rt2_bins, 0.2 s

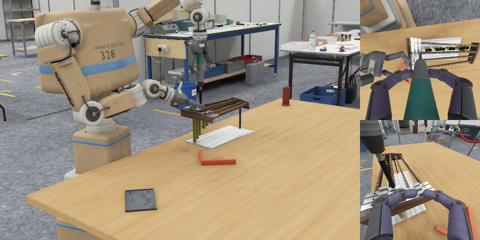R 400 151 179, 63 65 -42, 72 -70 0, 10, tips 0 -13 130, 0 13 130. L 367 216 299, -1 0 -100, 35 94 0, 24, tips 0 22 130, 0 -19 130. Base. Camera 1088 -1554 640, -40 87 -27, 91 41 -3

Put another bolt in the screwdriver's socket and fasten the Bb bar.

0 128 128 128 128 128 128 236 128 128 128 128 128 128 128 127 127 128 128 128 237 128 128 128 128 128 128 128 128 128
